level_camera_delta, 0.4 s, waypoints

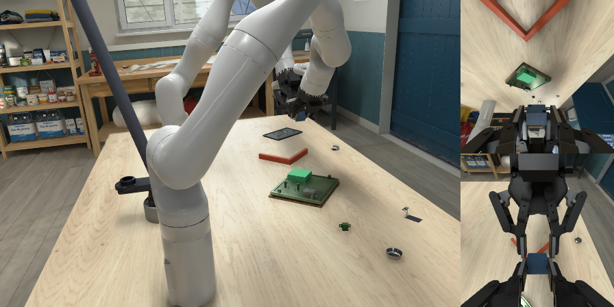R 207 307 1175, -11 71 70, 99 0 16, 31. L 201 313 1221, 11 71 -70, 99 0 16, 41. Camera 1265, -2 34 94, 100 7 0

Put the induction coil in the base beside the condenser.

R501500497498501501491 L497489512508500501501
